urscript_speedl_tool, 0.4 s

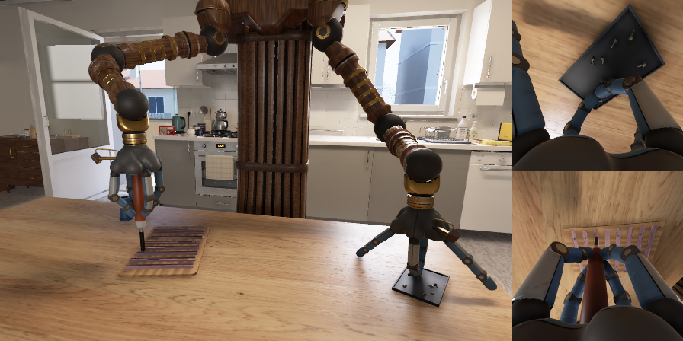R -314 267 759, 2 100 0, 73 -1 69, 22, tips 0 -25 177, 20 -1 178, 2 17 178, -20 3 177. L 419 405 676, 5 100 -5, -63 0 -78, 0, tips 0 8 163, 146 0 157, 0 -9 163, -147 0 157. Base. Camera 408, 0 20 98, 100 -1 0

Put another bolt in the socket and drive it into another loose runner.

speedl(in_tool([-0.004, 0.000, 0.004, 0.00, 0.00, 0.00]), a=5) # right
rq_move(246) # right
set_thumb([0.000, 0.000, 0.000]) # right
set_index([0.000, 0.000, 0.000]) # right
set_middle([0.000, 0.000, 0.000]) # right
set_ring([0.000, 0.000, 0.000]) # right
speedl(in_tool([0.001, 0.001, -0.003, 0.00, 0.00, 0.00]), a=5) # left
rq_move(255) # left
set_thumb([0.000, -0.005, -0.005]) # left
set_index([-0.021, 0.000, 0.017]) # left
set_middle([0.000, 0.006, -0.008]) # left
set_ring([0.017, -0.002, 0.013]) # left
set_base([0.000, 0.000, 0.000])
